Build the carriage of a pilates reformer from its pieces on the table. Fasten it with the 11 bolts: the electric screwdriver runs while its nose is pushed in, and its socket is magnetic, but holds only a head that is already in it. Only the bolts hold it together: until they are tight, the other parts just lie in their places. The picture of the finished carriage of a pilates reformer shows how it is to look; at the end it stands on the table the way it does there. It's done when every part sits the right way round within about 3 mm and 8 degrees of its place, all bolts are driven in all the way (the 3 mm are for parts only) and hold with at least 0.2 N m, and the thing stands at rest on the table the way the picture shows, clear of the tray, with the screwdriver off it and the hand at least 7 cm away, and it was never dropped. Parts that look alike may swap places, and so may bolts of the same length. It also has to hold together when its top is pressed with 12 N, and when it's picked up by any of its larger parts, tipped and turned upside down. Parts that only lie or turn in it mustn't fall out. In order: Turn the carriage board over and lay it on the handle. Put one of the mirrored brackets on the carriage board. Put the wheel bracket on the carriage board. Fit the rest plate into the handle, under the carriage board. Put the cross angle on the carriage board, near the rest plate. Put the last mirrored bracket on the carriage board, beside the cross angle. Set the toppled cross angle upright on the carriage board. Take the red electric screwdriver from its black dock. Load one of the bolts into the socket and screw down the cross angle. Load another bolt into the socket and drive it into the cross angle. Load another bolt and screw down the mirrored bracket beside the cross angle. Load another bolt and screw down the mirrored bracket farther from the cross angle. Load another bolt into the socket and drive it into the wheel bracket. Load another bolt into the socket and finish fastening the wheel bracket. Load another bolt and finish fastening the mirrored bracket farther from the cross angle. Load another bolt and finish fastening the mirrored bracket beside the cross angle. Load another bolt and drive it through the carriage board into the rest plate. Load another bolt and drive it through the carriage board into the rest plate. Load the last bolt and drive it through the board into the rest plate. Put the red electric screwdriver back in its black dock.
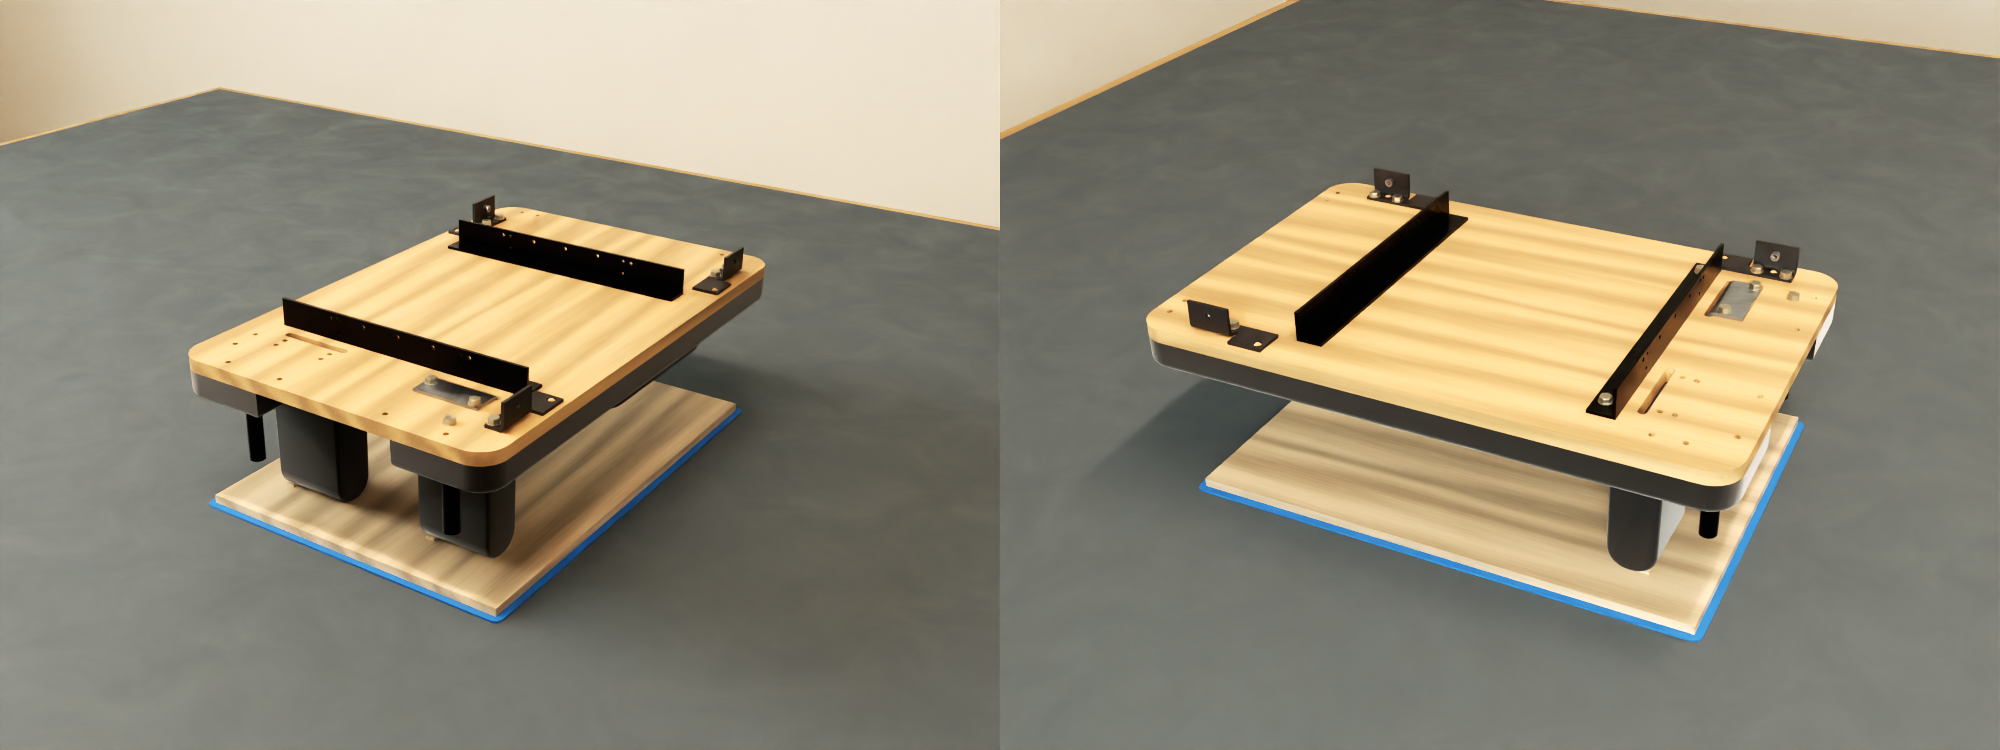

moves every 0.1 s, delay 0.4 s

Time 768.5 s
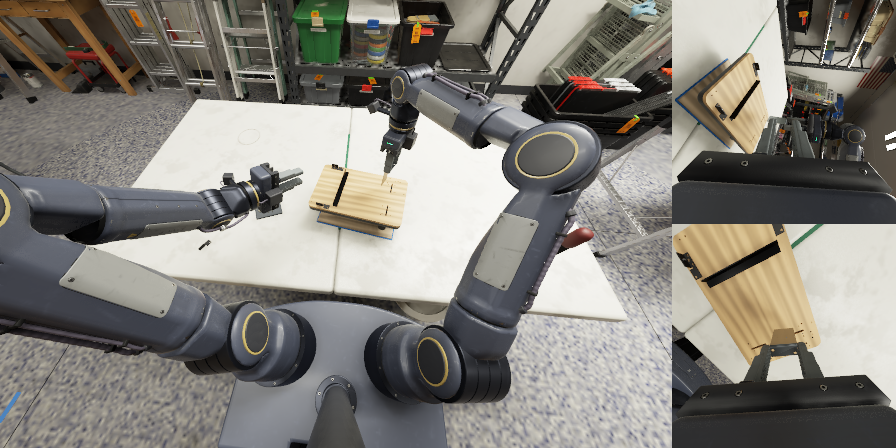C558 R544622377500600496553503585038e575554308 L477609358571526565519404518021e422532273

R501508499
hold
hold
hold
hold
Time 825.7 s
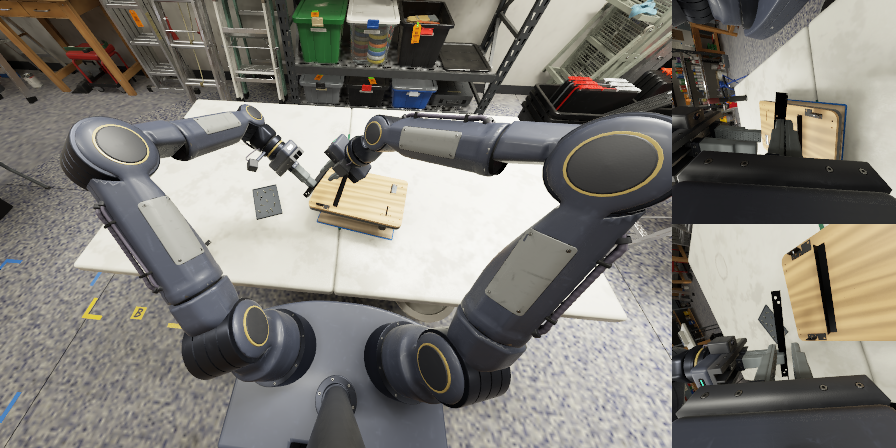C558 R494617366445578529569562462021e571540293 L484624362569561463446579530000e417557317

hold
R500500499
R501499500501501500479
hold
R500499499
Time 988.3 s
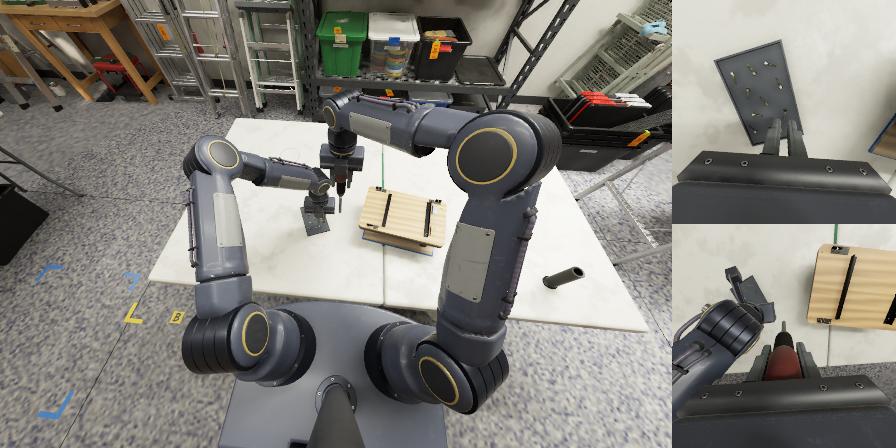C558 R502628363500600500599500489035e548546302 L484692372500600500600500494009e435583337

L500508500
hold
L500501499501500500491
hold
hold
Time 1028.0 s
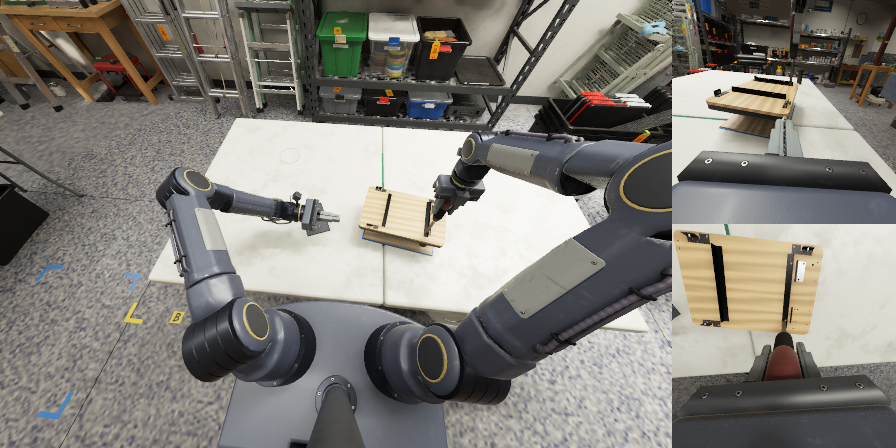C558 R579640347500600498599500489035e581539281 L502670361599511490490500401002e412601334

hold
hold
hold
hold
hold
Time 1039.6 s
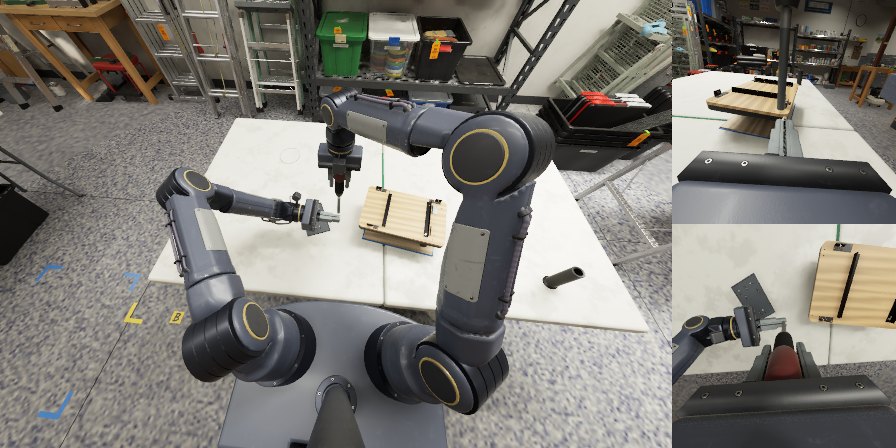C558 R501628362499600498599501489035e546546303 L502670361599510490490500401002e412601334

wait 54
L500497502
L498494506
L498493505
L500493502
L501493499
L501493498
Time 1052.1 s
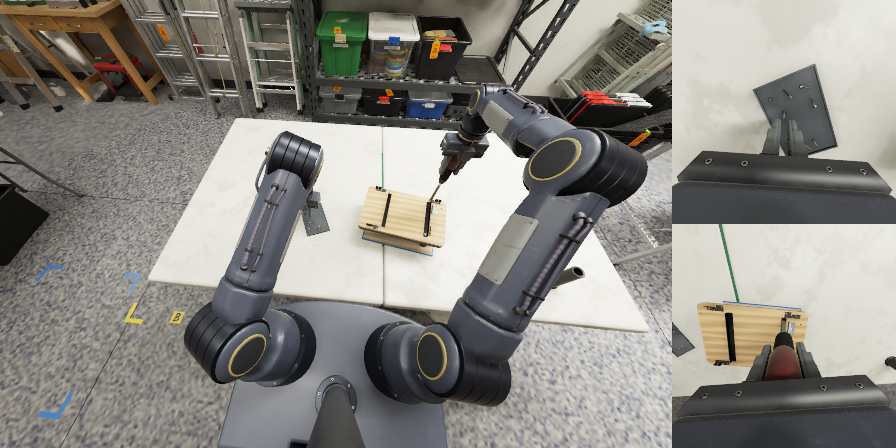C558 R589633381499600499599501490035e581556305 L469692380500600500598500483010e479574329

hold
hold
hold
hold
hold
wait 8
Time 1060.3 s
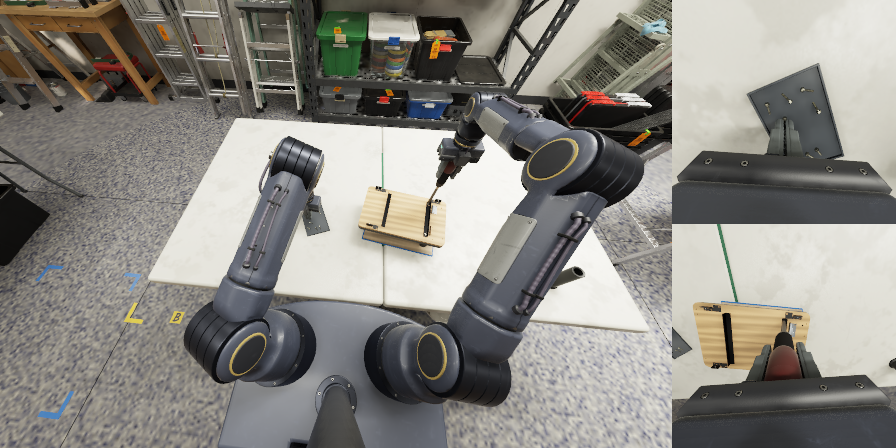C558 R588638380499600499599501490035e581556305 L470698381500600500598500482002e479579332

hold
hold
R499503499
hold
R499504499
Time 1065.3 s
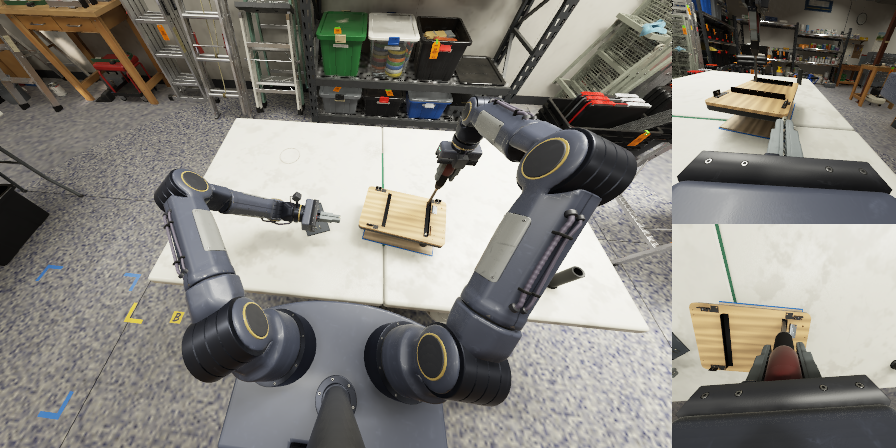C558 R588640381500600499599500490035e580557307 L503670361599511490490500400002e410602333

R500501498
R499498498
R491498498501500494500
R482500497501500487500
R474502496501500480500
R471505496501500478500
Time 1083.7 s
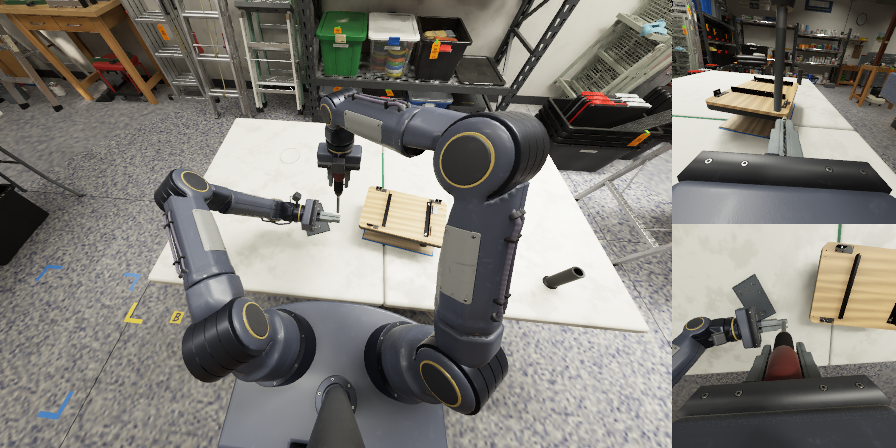C558 R501628363499600498599501490035e543546301 L502670361599511490490500400002e411601333

L501493498
L501492498
L501493499
R501502499
hold
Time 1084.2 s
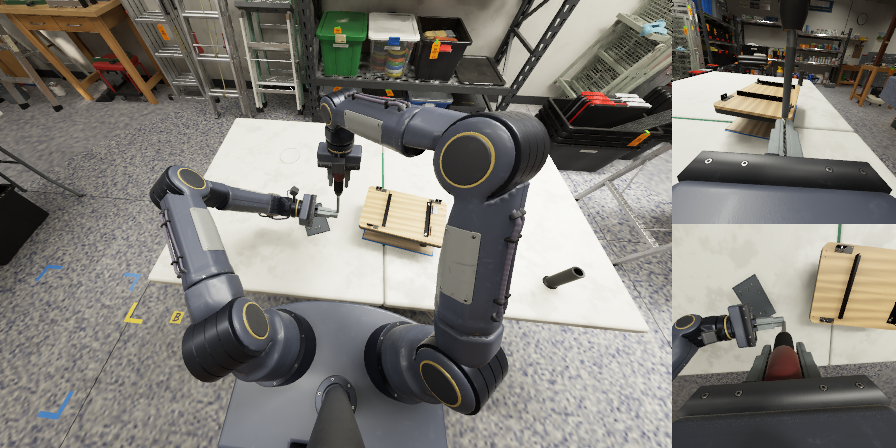C558 R501627363499600498599501490035e543545301 L501667363599511490490500400002e410598332

L501497499
hold
L501498498
L501499498
hold
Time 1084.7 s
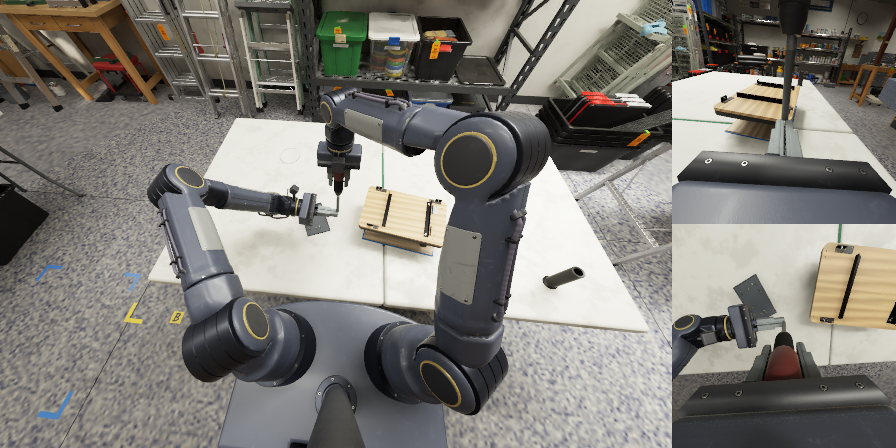C558 R500627363499600498599501490035e543545301 L501665363599512490490500400001e410597332

hold
hold
L501498499
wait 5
L501498499500500499515
hold
hold
hold
hold
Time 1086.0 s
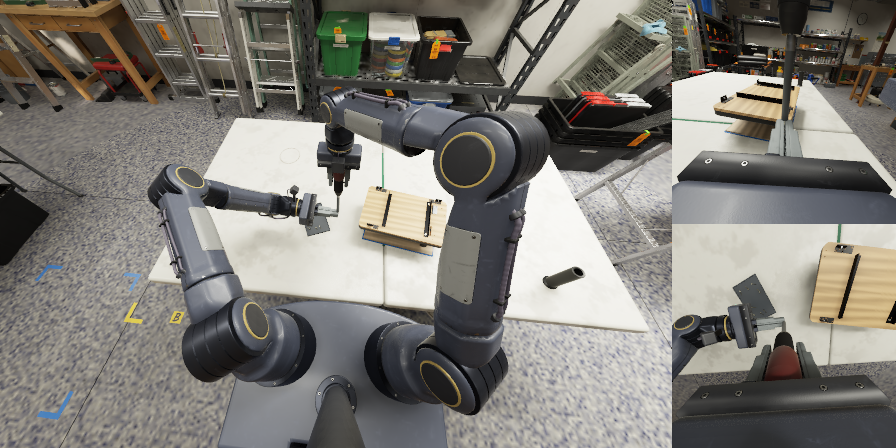C558 R501627363499600498599501490035e543545301 L501665363599511490490500400001e410597332

hold
R502499499 L499500499
R505498499 L493500500502501501500
R511498500 L486500500504502502500
R521498502 L484502500509505504500
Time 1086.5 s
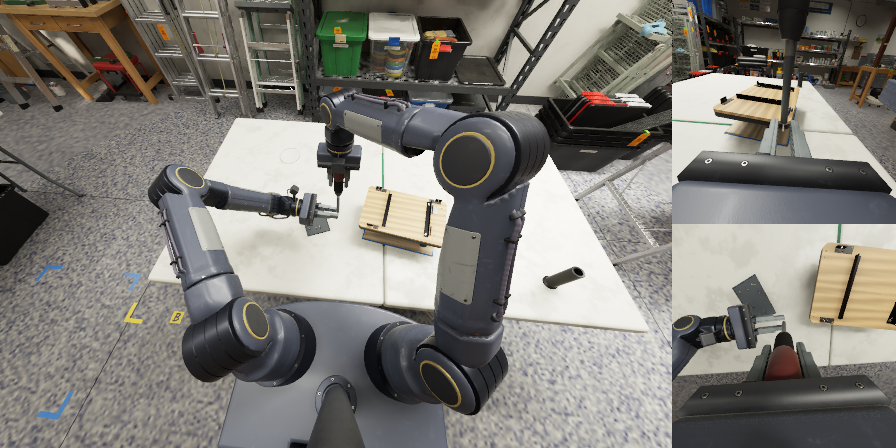C558 R501628363499600499599501490035e543545301 L501665363599510490490500400016e410598332

R532499504 L485505499515509506500
R542500508 L489509499522514509500
R549499511 L492511499527517510500
R553498511 L493512500529520511500
R554498509 L493512500529521510500
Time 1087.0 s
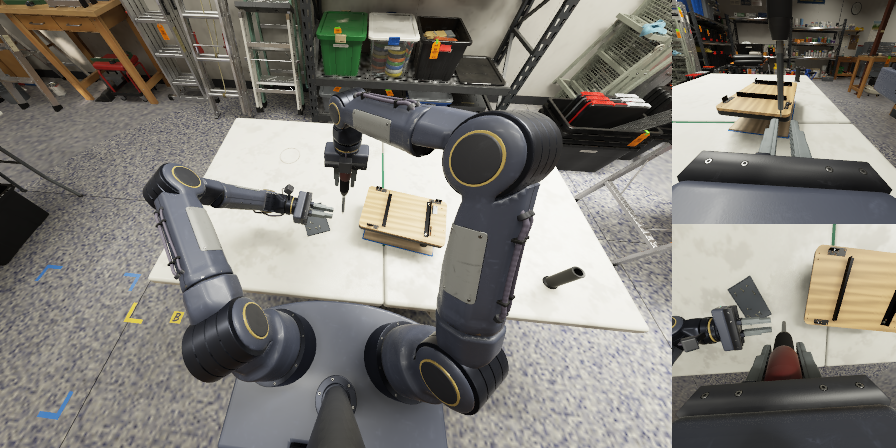C558 R507628364499600499599501490035e546545301 L495666363598516486485509402016e410596331

R553499508 L494511500529522509500
R553498509 L493511501529523508500
R550498510 L493511502527524507500
R551498510 L493511502527526506500
R552498509 L493511502526527506500
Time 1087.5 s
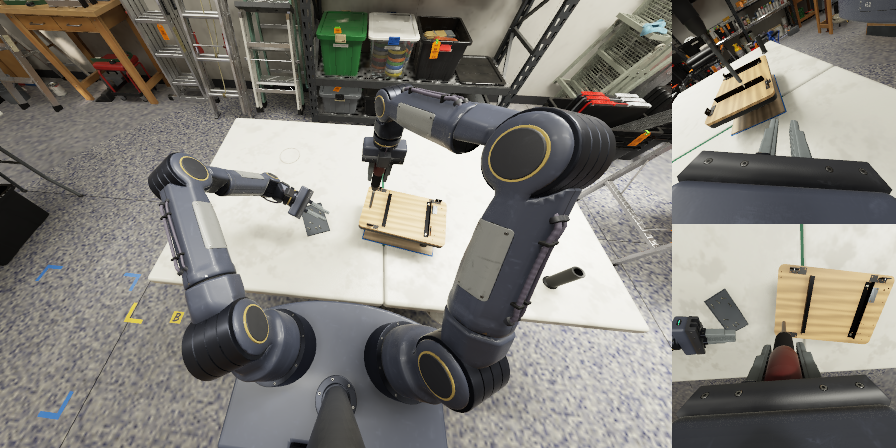C558 R533628369499600499599501490035e557544300 L490672364585543469450548428016e415590333

R552497508 L492510502525528506500
R553497509 L492510502524528505500
R554498510 L492510502523529504500
R554499510 L492510503522530504500
R551501509 L492510504521531504500
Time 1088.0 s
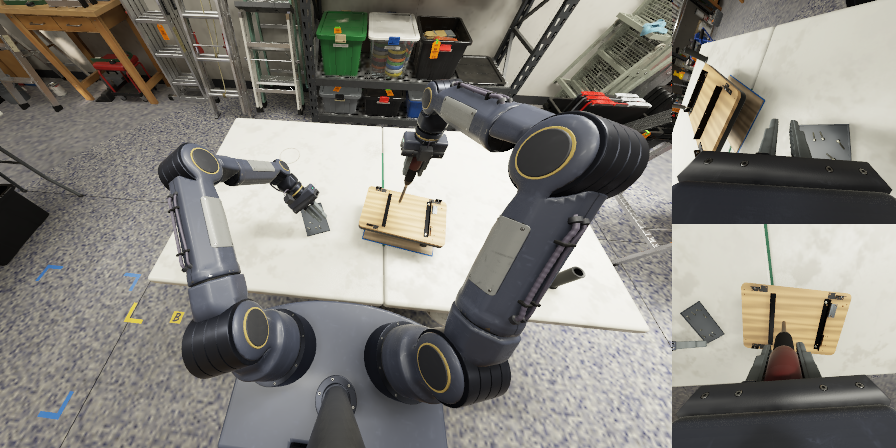C558 R560628375499600499599501490035e568546300 L486678365562569463423562487016e423585335

R542504509 L491509504520531504500
R533507507 L491508505520532504500
R519509505 L491508504518532505500
R509510503 L492509504517533505497
R503506501 L493508504516533505500
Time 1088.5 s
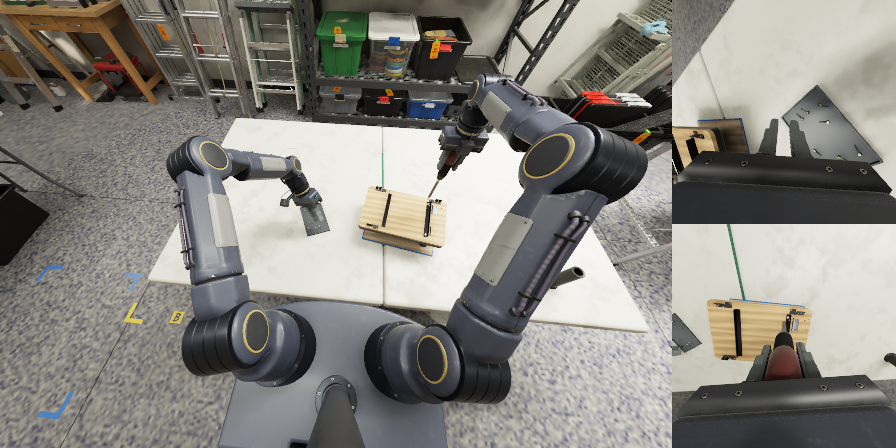C558 R588628381499600499599501490035e577553304 L482684367537587468431549553016e429582335

L493507504515533505494
L493507504514532505500
L492508505513532506500
L493506504511528505500
L496504503509522504500
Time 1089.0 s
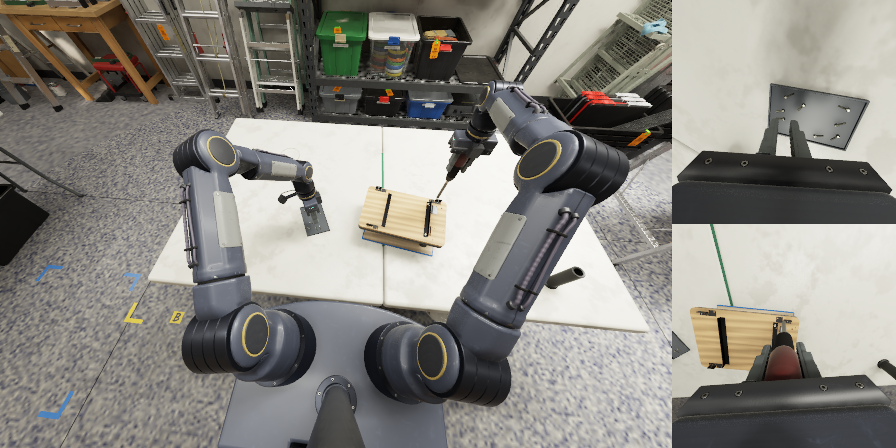C558 R596633383499600499599501490035e580558308 L478689370514597482475521594016e435578335

L498502501506512502500
L499500500502504501500
hold
hold
hold
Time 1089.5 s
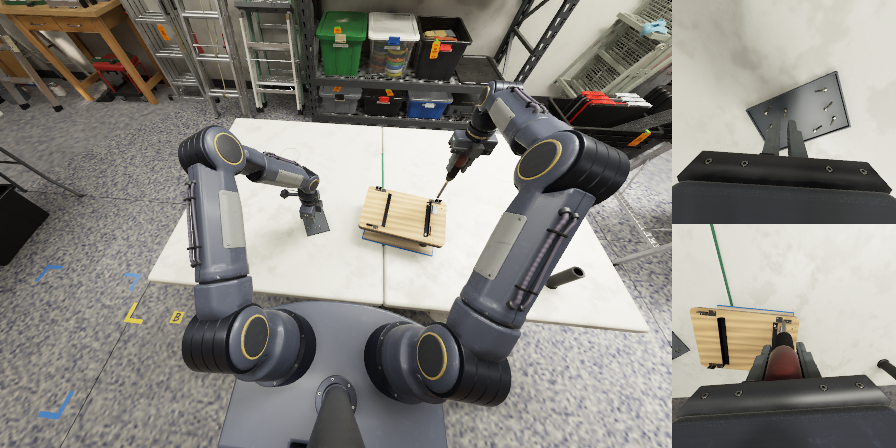C558 R596633383499600499599501490035e580558308 L475692373501600499523501597010e439575334

hold
hold
hold
hold
hold
hold
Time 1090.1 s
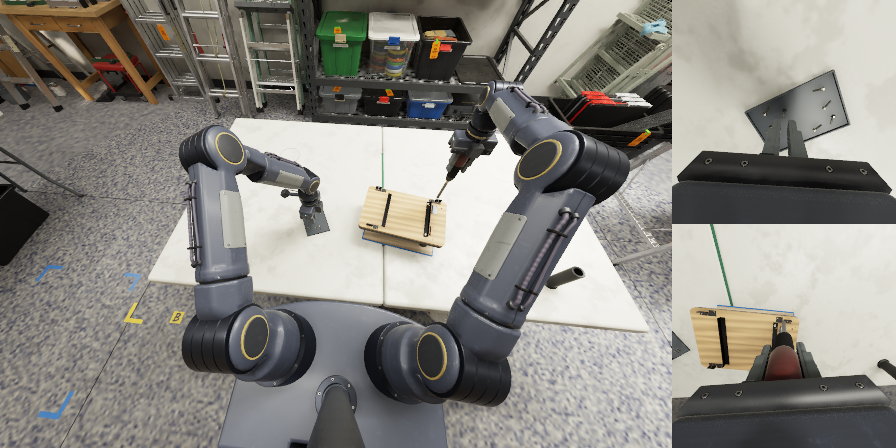C558 R596633383499600499599501490035e580558308 L475692373500600500524500597010e439575334

hold
hold
hold
hold
hold
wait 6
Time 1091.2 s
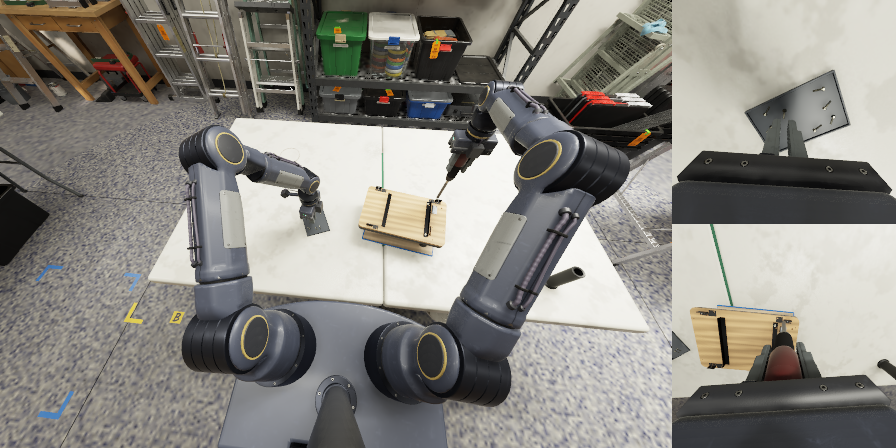C558 R596633383499600499599501490035e580558308 L475692373500600500524500597010e439575334

hold
hold
hold
hold
hold
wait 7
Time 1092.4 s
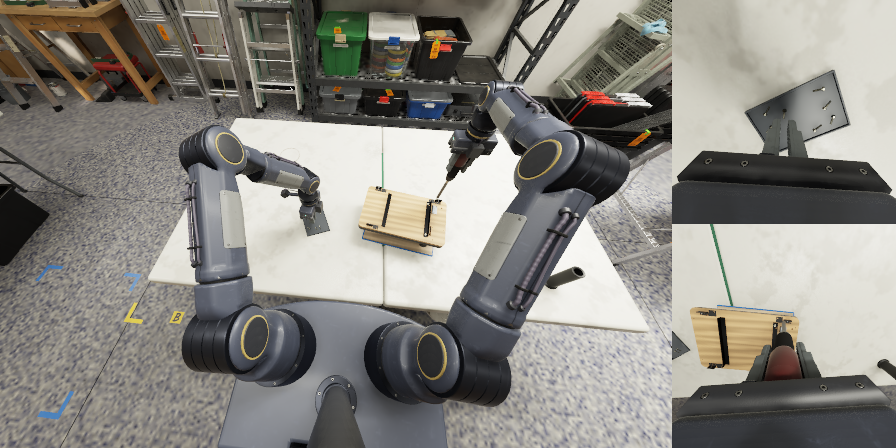C558 R596633383499600499599501490035e580558308 L475692373500600500524500597010e439575334

hold
hold
hold
hold
hold
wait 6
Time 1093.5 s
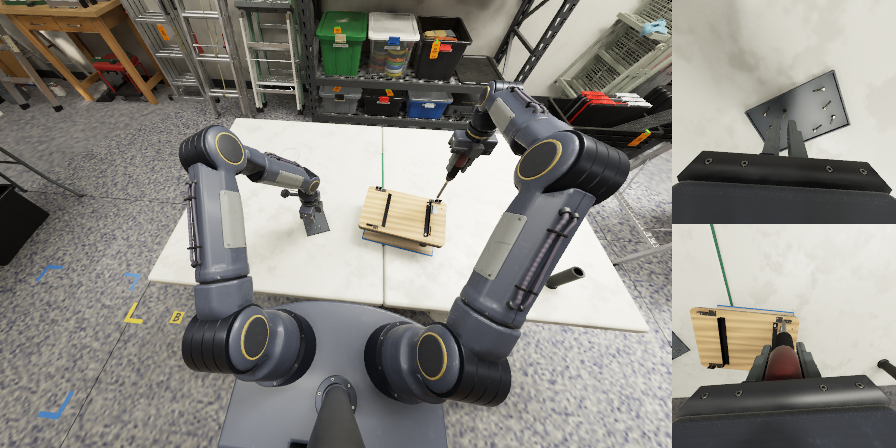C558 R596633383499600499599501490035e580558308 L475692373500600500524500597010e439575334

hold
hold
hold
hold
hold
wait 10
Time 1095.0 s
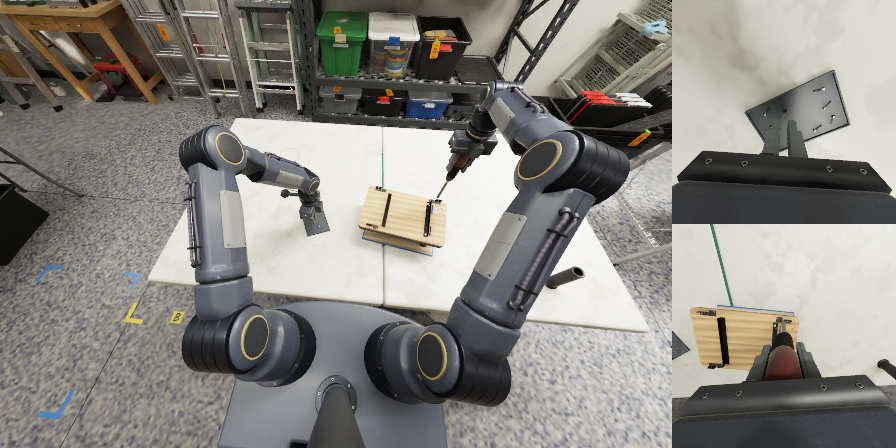C558 R596633383499600499599501490035e580558308 L475692373500600500524500597010e439575334

hold
hold
hold
hold
hold
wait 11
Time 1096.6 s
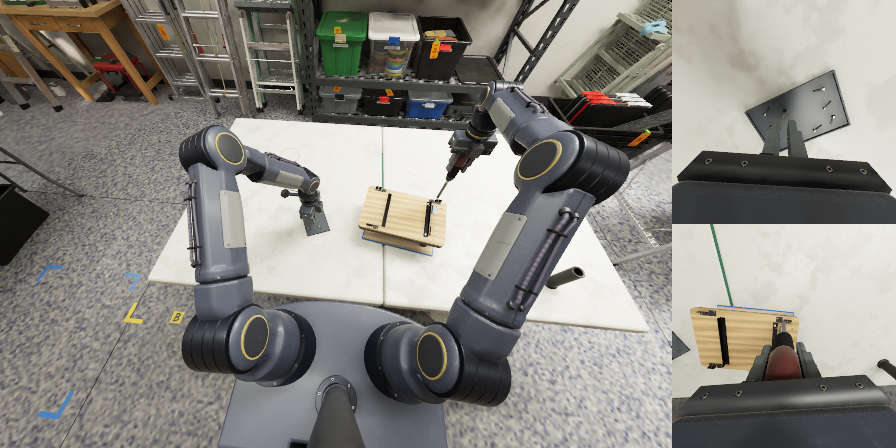C558 R596633383499600499599501490035e580558308 L475692373500600500524500597010e439575334

hold
hold
hold
hold
hold
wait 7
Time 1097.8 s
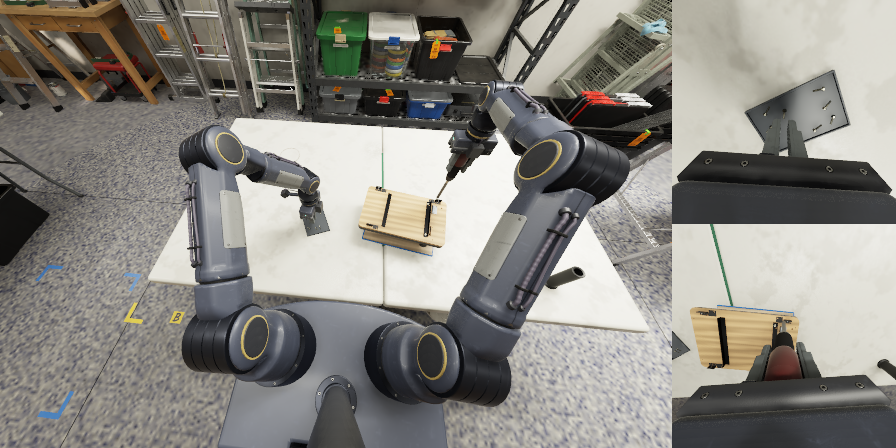C558 R596633383499600499599501490035e580558308 L475692373500600500524500597010e439575334

hold
hold
hold
hold
hold
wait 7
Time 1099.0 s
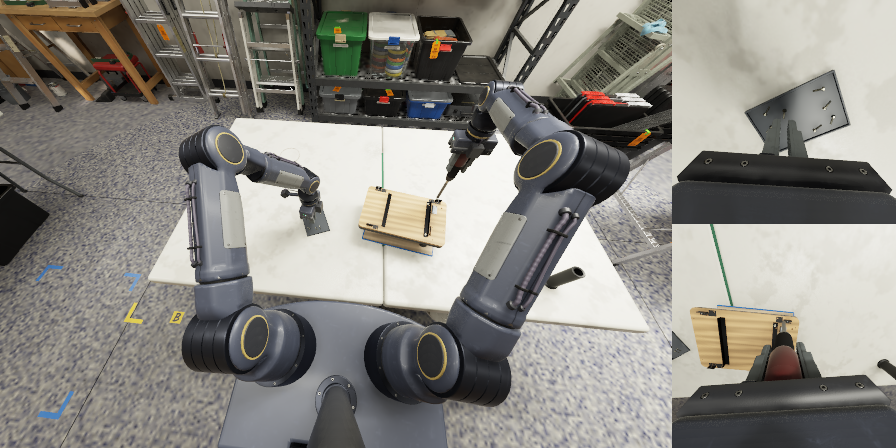C558 R596633383499600499599501490035e580558308 L475692373500600500524500597010e439575334

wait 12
R500500497 L499503499
R501501495 L499508499
R501502495 L498511499500501500500
R499503497 L499512499
R498503498 L499510499
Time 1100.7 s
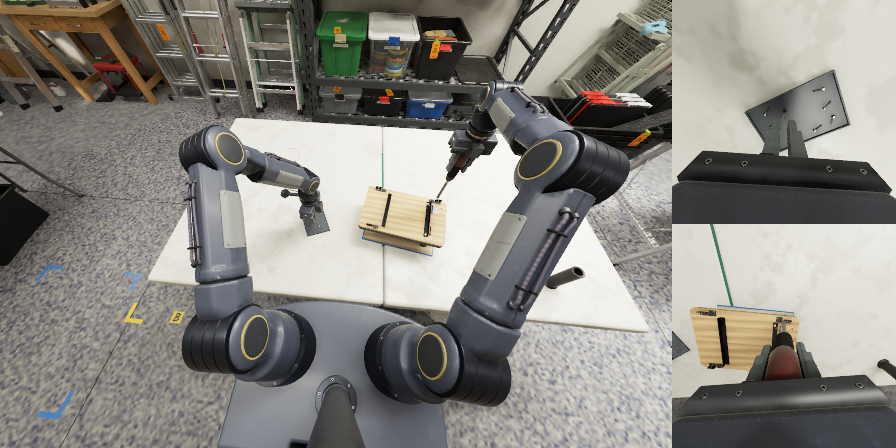C558 R596633383499600499599501490035e580558308 L475692373500600500524500597010e439575334

R499502499 L499506499
R499501499 L499503499
R499501499
hold
R499500499
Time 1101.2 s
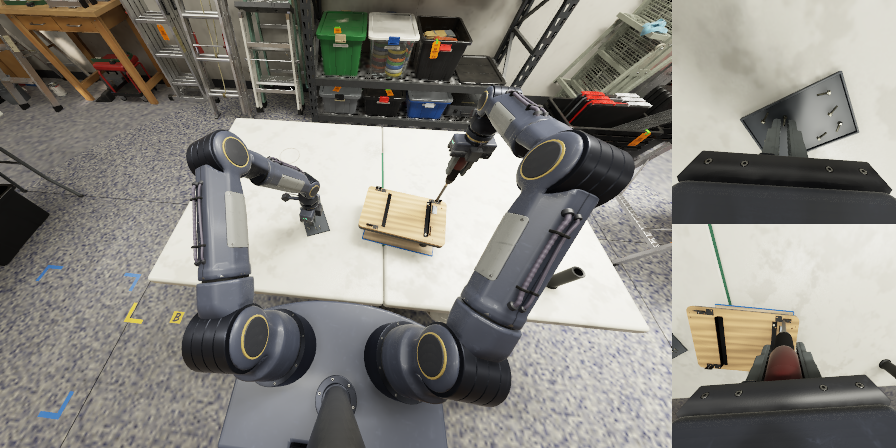C558 R596635382499600499599501490035e581558307 L474698373500600500525500597010e440578336

R500500499
R500501498
hold
R499499499
L500500500500501500491
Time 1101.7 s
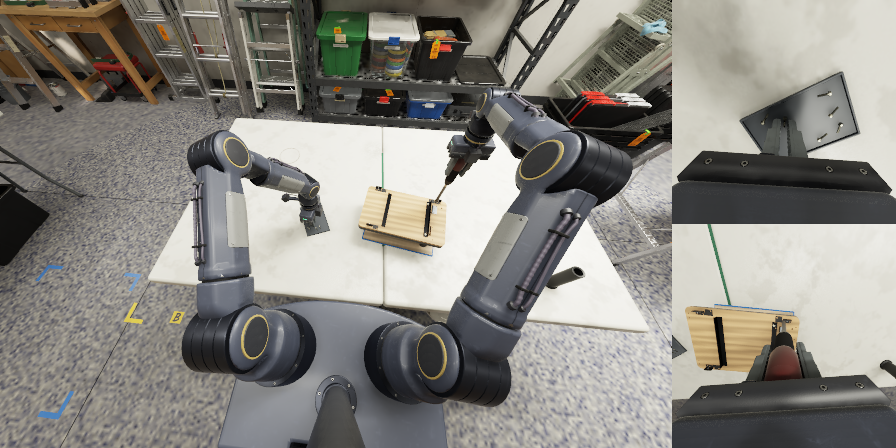C558 R595636382499600499599501490035e581558307 L474698373500600500525500597009e440579336

hold
hold
hold
hold
hold
hold
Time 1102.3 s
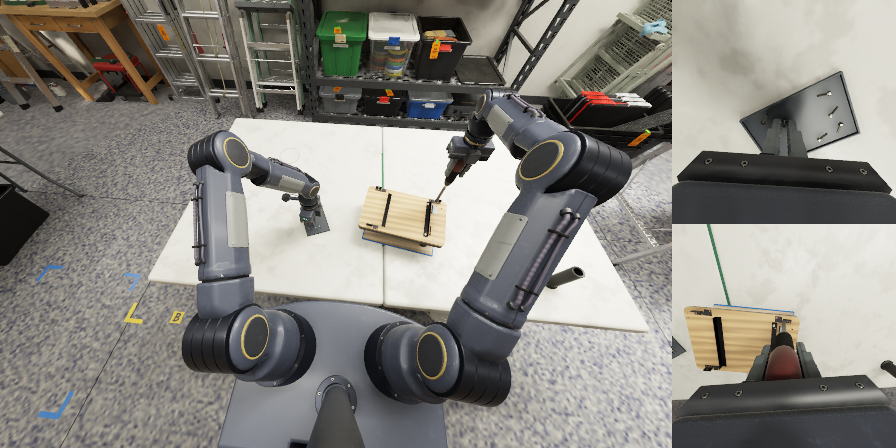C558 R596637382499600499599501490035e581558308 L474698373500600500526500597009e440579337

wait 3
R499499498
R499501498
R500503498
R500505499
R500506499
hold
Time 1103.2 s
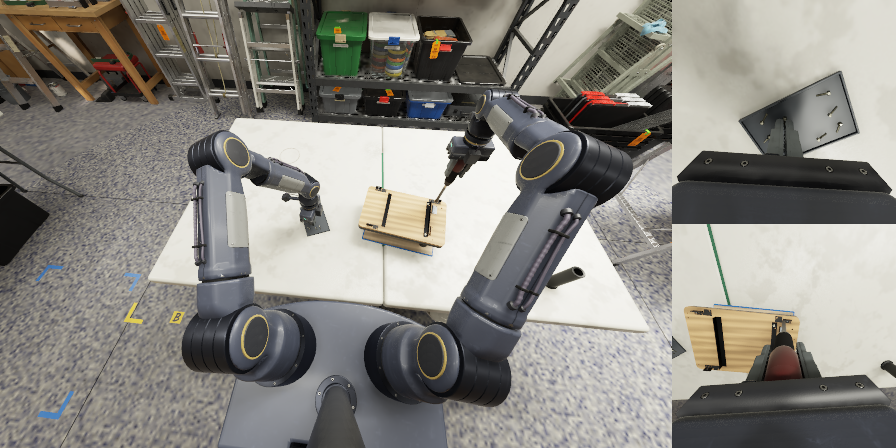C558 R595637382499600499599501490035e581558307 L474698373500600500526500597002e440579336

hold
hold
hold
R499503498
R499504498
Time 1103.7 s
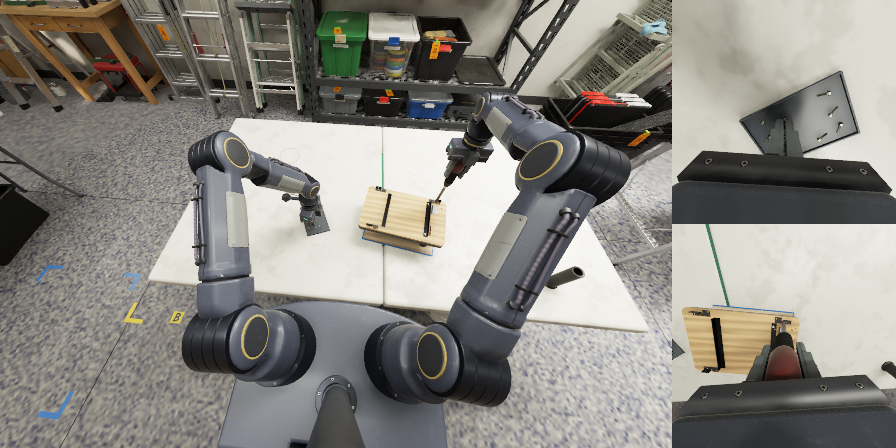C558 R596639382500600500599500490035e581559308 L474698373500600500526500597002e441579337

hold
R499503499
R499504499
hold
R500504498
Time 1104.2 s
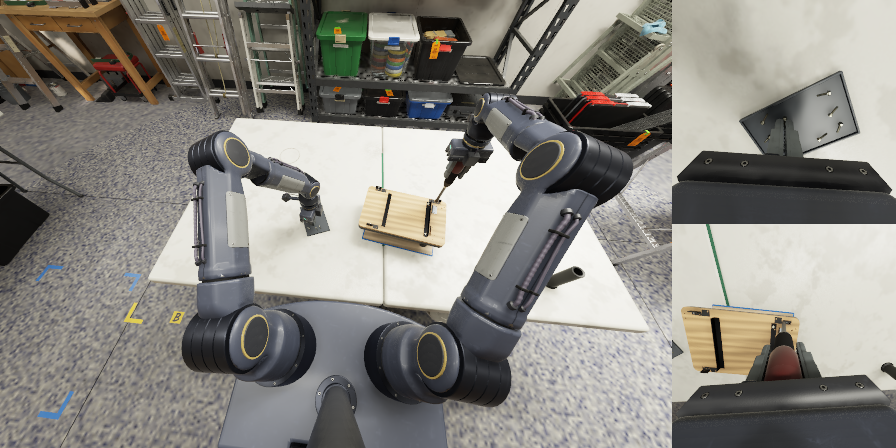C558 R596639382500600500600500491035e581558308 L474698373500600500526500597002e440579337

hold
R499503498
R499504498 L500500499
R501504499
hold
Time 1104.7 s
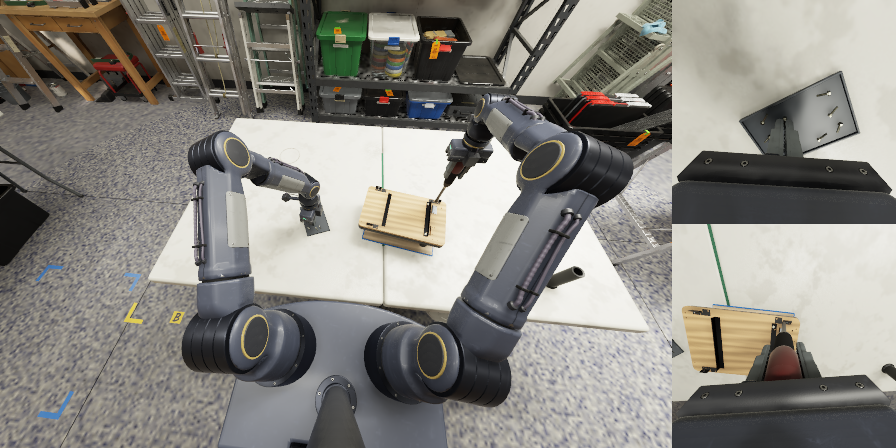C558 R596639382499600501600501491035e581559308 L474698373500600500526500597002e440579337

R500504499
hold
R499504498
hold
hold
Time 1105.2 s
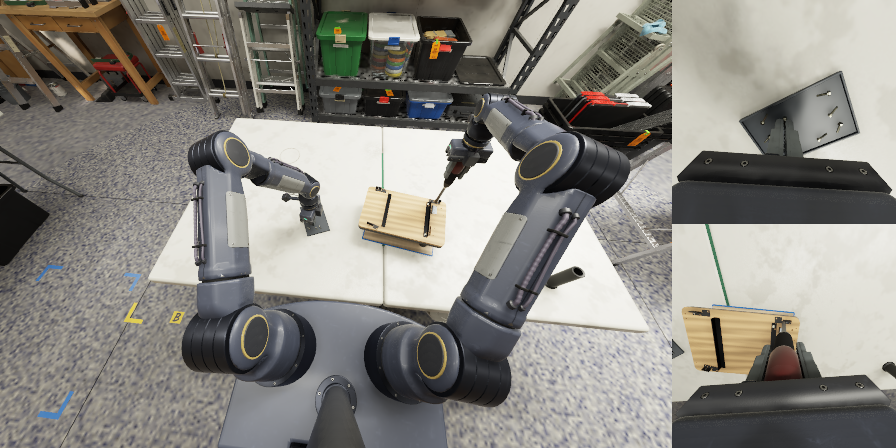C558 R596639382499600499599501490035e581559308 L474698373500600500526500597002e441579337

hold
hold
hold
L500499499500499500500
L500494499500498500500
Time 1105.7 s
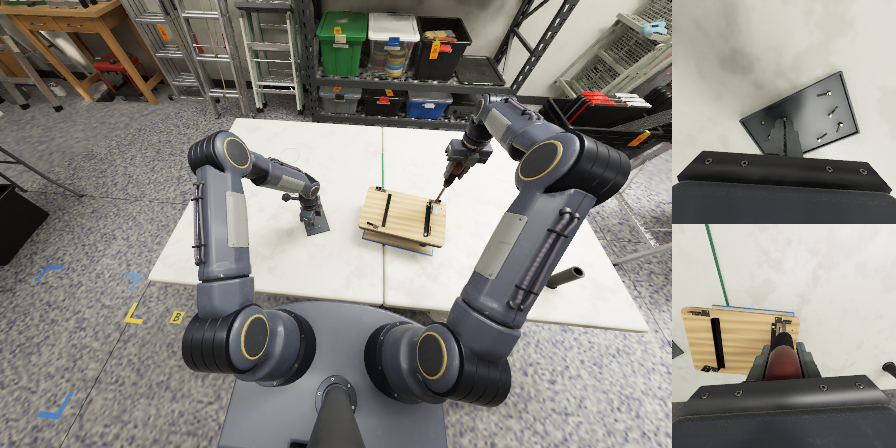C558 R596639382499600499599501490035e581559308 L474698373500600500526500597002e441579337

L500486499499496499500
L501482498496490498500
L503482496493483497500
L506486495490475495500
L508490494488469494500
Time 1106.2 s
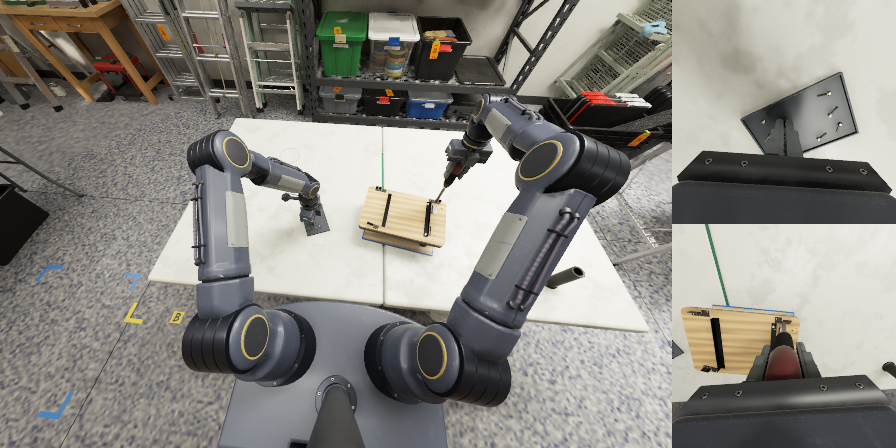C558 R596639382499600499599500490035e581559308 L474697373500600499524500597002e441578336

L508492493487467495500
L508492493486466495500
L508491494484467495500e488510502
L508491494483467495500
L508491494483468496500
